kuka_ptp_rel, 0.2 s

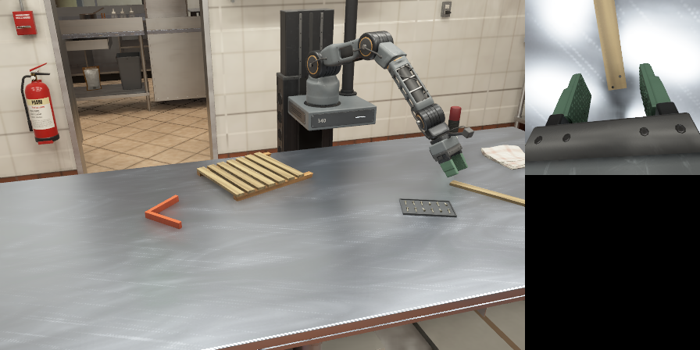R joints -16 64 67 32 17 137, 702 215 55, 50 29 -81, 51 -86 1, 60. Torso joints 496. Base. Camera 1879 -716 638, -89 22 -40, 25 97 -2

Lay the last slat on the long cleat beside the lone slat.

PTP_REL {A1 -0.32, A2 3.97, A3 -5.84, A4 -3.59, A5 1.62, A6 3.99}
GRIP(41.8)
